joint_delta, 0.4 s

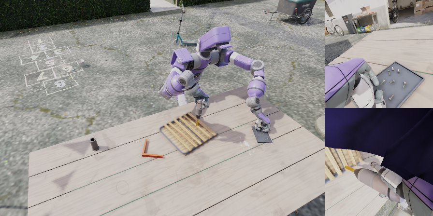R joints 102 49 -20 86 79 -101 -101, 613 -336 287, 75 -15 -65, -17 90 -40, 0, tips 70 93 79, 21 44 90, 5 40 77, -13 44 51. L joints 126 22 -117 74 54 -59 122, 705 121 9, 21 -23 -95, -72 -70 1, 5, tips 18 -33 107, 18 -61 108, 7 -44 74, -10 -40 66. Torso joints 304. Base. Camera 1320 -912 1063, -70 31 -64, 42 91 -1

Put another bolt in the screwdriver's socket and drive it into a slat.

R504499499498501496502500t495502502i500498493m500501494r500502497 L490497500494491505505501t500500500i500500500m500500500r500500500
